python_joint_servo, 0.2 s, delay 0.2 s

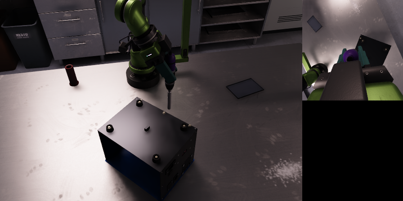R joints 0 15 -9 73 -2 107 -117, 442 55 1119, 13 48 -87, 96 -27 0, 34. Camera 1039 -63 1587, -72 7 -69, 13 99 -4
arm.servo_j([-0.003, 0.265, -0.159, 1.269, -0.041, 1.872, -2.045])
arm.gripper.move(0.034)

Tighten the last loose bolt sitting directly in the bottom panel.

arm.servo_j([-0.092, 0.430, -0.118, 1.016, -0.046, 1.883, -1.897])
arm.gripper.move(0.000)
